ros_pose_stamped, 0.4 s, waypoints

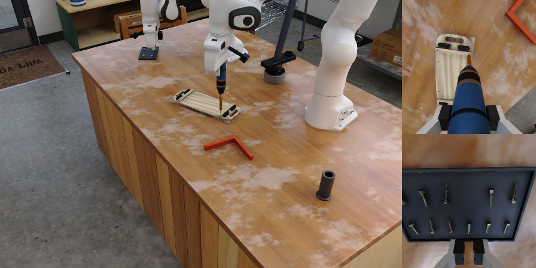R 329 -599 35, -1 1 -100, -57 -82 0, 10. L 402 120 230, 0 1 -100, 87 50 1, 37. Camera 1173 1180 917, -43 -67 -60, -84 55 -2
right_pose: {position: {x: 0.3294, y: -0.5987, z: 0.0353}, orientation: {x: -0.954, y: 0.300, z: 0.007, w: 0.003}}
right_gripper: {position: 0.0097}
left_pose: {position: {x: 0.4021, y: 0.1205, z: 0.2296}, orientation: {x: 0.501, y: 0.865, z: 0.003, w: 0.000}}
left_gripper: {position: 0.0369}

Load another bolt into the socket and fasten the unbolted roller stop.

right_pose: {position: {x: 0.3293, y: -0.5987, z: 0.0354}, orientation: {x: -0.953, y: 0.301, z: 0.007, w: 0.003}}
right_gripper: {position: 0.0098}
left_pose: {position: {x: 0.4033, y: 0.1202, z: 0.2242}, orientation: {x: 0.501, y: 0.866, z: 0.004, w: 0.000}}
left_gripper: {position: 0.0000}
